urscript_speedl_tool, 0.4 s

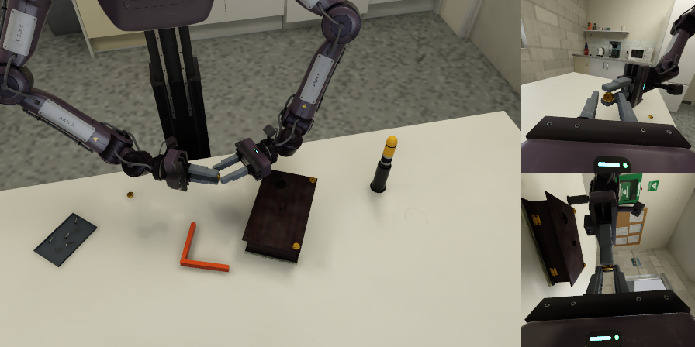R -126 899 738, 98 0 -22, 0 -100 0, 19. L -108 899 748, -85 0 -53, -53 0 85, 34. Base. Camera 1100, -1 77 64, 100 1 0

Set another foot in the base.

speedl(in_tool([0.000, 0.000, 0.000, 0.00, 0.00, 0.00]), a=5) # right
rq_move(255) # right
speedl(in_tool([0.000, -0.001, -0.001, 0.00, 0.00, 0.00]), a=5) # left
rq_move(248) # left
set_base([0.000, 0.000, 0.000])
